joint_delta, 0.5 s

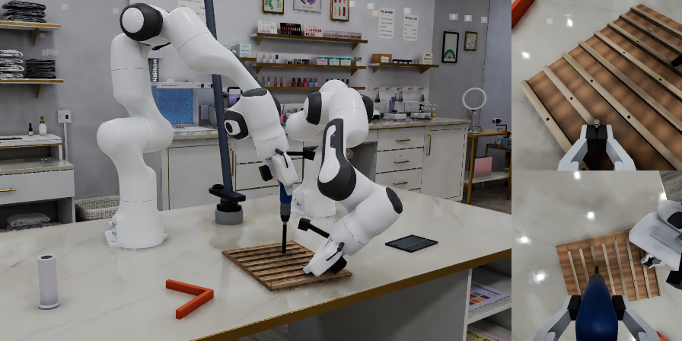R joints 20 -6 19 151 36 22 -63, 429 -68 209, 10 32 -94, 94 -33 -2, 34. L joints 29 61 3 71 42 72 48, 579 -100 32, -56 -46 -70, -63 77 0, 2. Camera 1574 -923 509, -82 54 -17, 55 84 1

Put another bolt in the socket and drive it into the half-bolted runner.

R502506500503508488492466 L500504500500500497499501
